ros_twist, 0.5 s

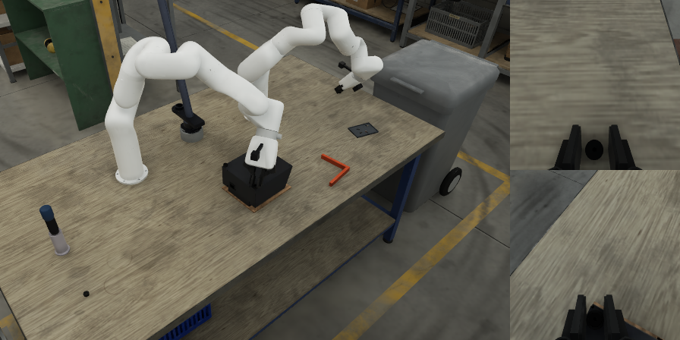R 522 -80 142, 32 -56 -76, -87 -50 0, 16. L 180 789 29, -65 1 -76, 2 100 0, 25. Camera 1377 -847 1172, -57 50 -65, 66 75 1

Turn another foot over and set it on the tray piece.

right_twist: {linear: {x: 0.000, y: 0.000, z: -0.001}, angular: {x: 0.00, y: 0.00, z: 0.00}}
right_gripper: {position: 0.031}
left_twist: {linear: {x: 0.000, y: 0.000, z: 0.000}, angular: {x: 0.00, y: 0.00, z: 0.00}}
left_gripper: {position: 0.012}
